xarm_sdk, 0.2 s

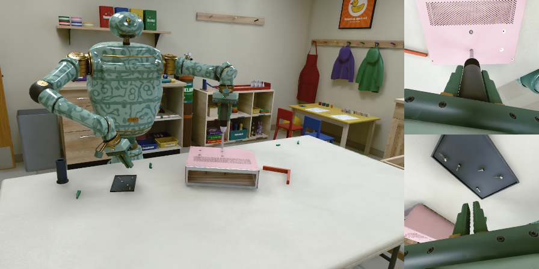R 481 -113 76, -1 48 -88, -78 -56 -30, 8. L 538 322 262, 1 0 -100, -71 -70 0, 33. Base. Camera 1681 -419 600, -84 46 -30, 47 88 4
right.set_servo_cartesian([480.9, -112.8, 75.8, -161.3, 22.0, -47.1])
right.set_gripper_position(59)
left.set_servo_cartesian([537.5, 322.2, 262.2, -179.8, -0.6, -45.2])
left.set_gripper_position(253)
base.move(0.0, 0.0, 0.0)

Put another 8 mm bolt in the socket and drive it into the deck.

right.set_servo_cartesian([485.8, -118.3, 69.8, -171.3, 20.3, -65.3])
right.set_gripper_position(68)
left.set_servo_cartesian([537.8, 322.9, 262.2, -179.7, -0.7, -45.2])
left.set_gripper_position(1)
base.move(0.0, 0.1, 0.0)
